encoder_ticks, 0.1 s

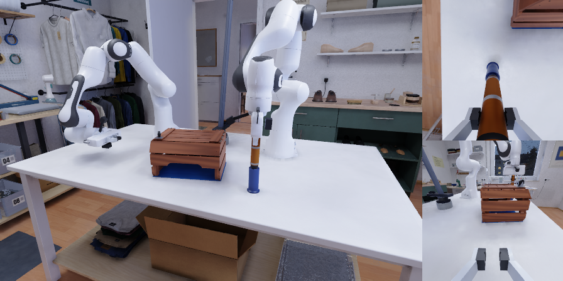R joints -33 36 3 125 49 99 16, 440 -388 113, -18 98 -4, 98 18 0, 18. L joints 29 -5 -26 146 -1 38 -73, 511 329 204, 1 -3 -100, -97 -23 0, 31. Camera 1372 523 468, -88 -38 -29, -39 92 -1
1668,2458,2081,3467,2611,3177,2226,18,2381,1986,1752,3709,2040,2481,1218,31

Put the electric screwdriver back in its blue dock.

1667,2458,2081,3467,2611,3177,2226,18,2380,1985,1752,3709,2037,2482,1222,0
